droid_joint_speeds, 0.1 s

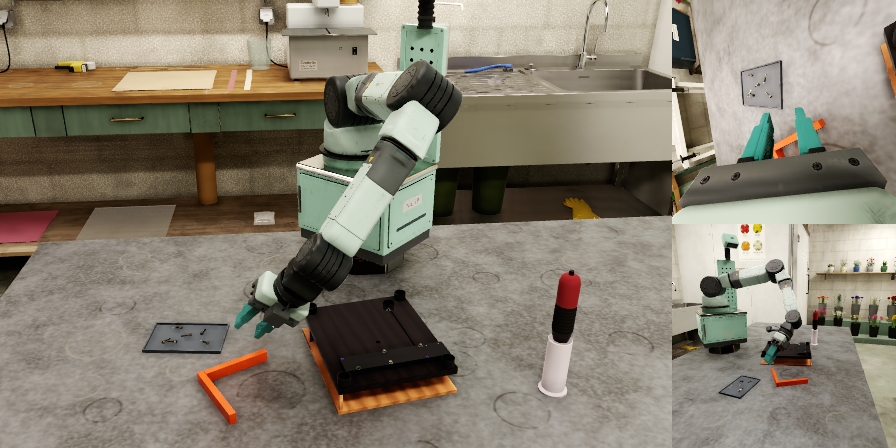R joints -60 73 -41 94 2 41 -6, 460 88 70, 13 -67 -73, -61 53 -59, 32. Camera 1141 840 712, -71 -58 -40, -63 78 0

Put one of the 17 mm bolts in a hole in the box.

[0.28, 0.05, 0.19, -0.08, -0.58, 0.07, -0.95, 0.66]
